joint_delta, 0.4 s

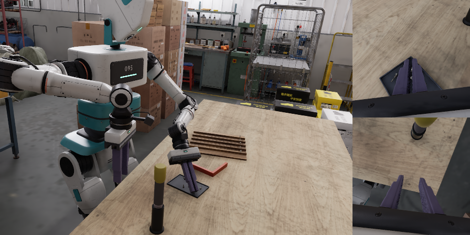R joints 120 64 -122 110 -80 81 22, 420 -331 177, 0 0 -100, 34 -94 0, 38. L joints 44 23 -77 98 11 -51 52, 535 -41 21, 64 -42 -64, -54 -84 0, 6. Torso joints 352. Base. Camera 982 -924 678, -50 80 -35, 83 55 7

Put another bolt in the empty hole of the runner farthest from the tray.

R500499500499500500500500 L496499499495495505501502 B500500500
